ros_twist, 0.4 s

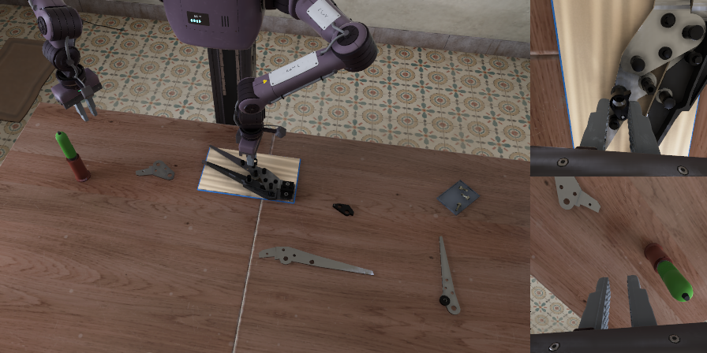R 428 -290 256, 0 0 -100, 82 -57 0, 18. L 361 154 59, 0 0 -100, 99 -11 0, 19. Base. Camera 1206 315 1170, -57 -8 -81, -15 99 1

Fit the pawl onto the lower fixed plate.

right_twist: {linear: {x: 0.000, y: 0.000, z: 0.000}, angular: {x: 0.00, y: 0.00, z: 0.00}}
right_gripper: {position: 0.018}
left_twist: {linear: {x: -0.002, y: -0.007, z: -0.016}, angular: {x: 0.02, y: 0.01, z: 0.00}}
left_gripper: {position: 0.000}
cmd_vel: {linear: {x: 0.000, y: 0.000}, angular: {z: 0.000}}
